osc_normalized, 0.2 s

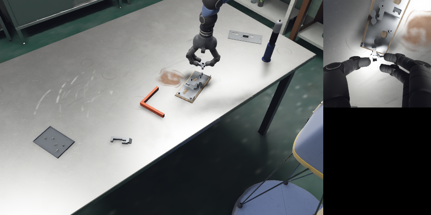R 738 -59 61, 0 0 -100, 87 50 0, 25, tips 0 -27 159, 15 25 161, -15 17 159. Base. Camera 95 848 997, 47 -45 -76, -70 -72 0

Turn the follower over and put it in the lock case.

[-0.028, 0.174, -0.048, 0.008, -0.008, -0.298, 0.86, 0.000, 0.000, 0.000, 0.000, 0.000, 0.000, 0.000, 0.000, 0.000, 0.000, 0.000, 0.000]
